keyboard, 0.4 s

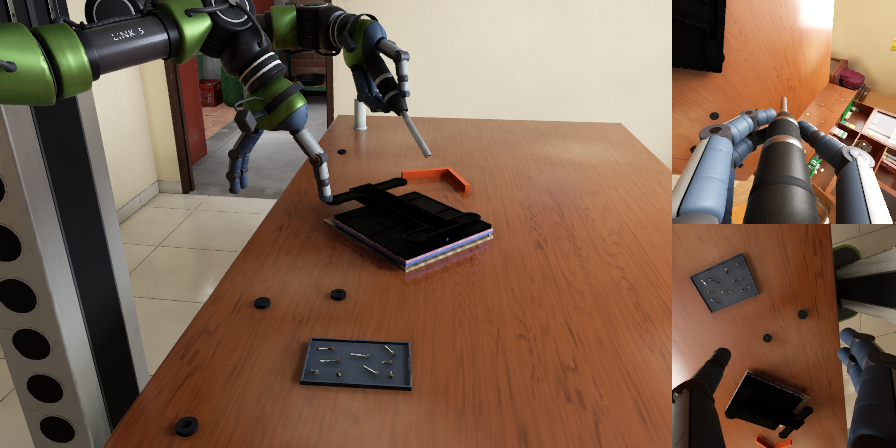R -85 292 751, 0 100 0, -94 0 34, 120, tips 0 -69 145, 12 68 147, -12 68 147. L 94 205 921, 43 67 -60, 52 -73 -44, 20, tips 0 20 144, 12 -17 146, -12 -17 146. Base. Camera 511, -1 42 91, 100 2 0

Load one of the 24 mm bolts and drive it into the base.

L> x15 B 12 -55 3.2
